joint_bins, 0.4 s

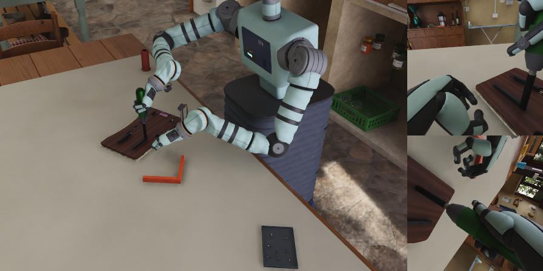R joints 68 40 -60 106 39 -81 14, 606 -74 157, 75 -43 -50, 40 90 -18, 0, tips 56 80 66, 18 30 73, 4 21 57. L joints 30 15 -27 102 27 -72 94, 552 30 43, 20 -62 -76, -95 -31 0, 4, tips 14 -27 90, 15 -52 91, 5 -36 62. Torso joints 206. Base. Camera 1004 1202 1003, -39 -70 -59, -88 48 0

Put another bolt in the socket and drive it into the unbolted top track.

128 127 128 128 128 128 128 0 128 128 128 128 128 128 128 128 128 128 128 128 128 128 128 128 13 128 128 128 128 128 128 128 128 128 128 128 128 128
